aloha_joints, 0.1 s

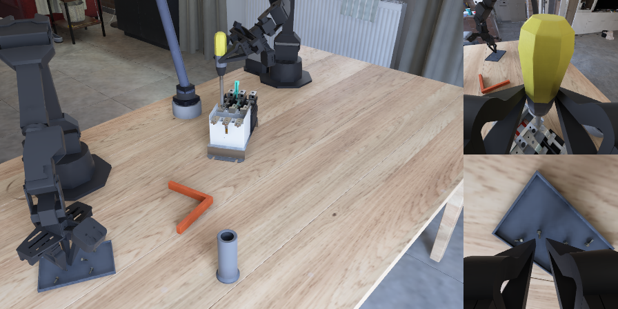R joints -28 11 117 0 53 -45, 366 -636 25, -2 0 -100, -28 96 1, 13. L joints 57 13 85 60 55 100, 221 -51 260, -33 -80 -50, -92 38 -1, 30. Camera 1019 -832 664, -59 60 -54, 72 69 -1
[1.002, 0.231, 1.491, 1.043, 0.963, 1.745, 0.46, -0.496, 0.186, 2.040, -0.006, 0.933, -0.781, 0.20]

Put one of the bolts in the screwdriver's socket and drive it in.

[1.002, 0.232, 1.493, 1.044, 0.962, 1.744, 0.30, -0.496, 0.187, 2.039, -0.006, 0.933, -0.781, 0.20]
